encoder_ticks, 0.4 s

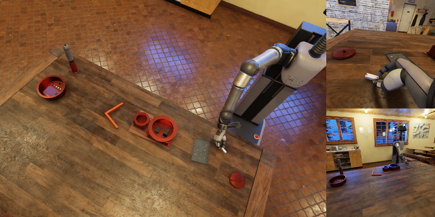R joints 103 28 11 81 -46 27 59, 615 -202 16, 30 60 -74, 89 -45 0, 1, tips 12 30 104, 13 49 104, 6 37 56, -9 35 50. Torso joints 752. Base. Camera 1228 -416 1168, -50 -16 -85, -46 88 10
3215,2367,2179,2967,1526,2353,2723,1,12,30,104,13,49,104,6,37,56,-9,35,50,752,0,0,2048

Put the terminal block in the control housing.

3263,2375,2168,3001,1530,2339,2717,0,13,33,103,14,47,104,6,37,56,-9,35,50,752,0,0,2048
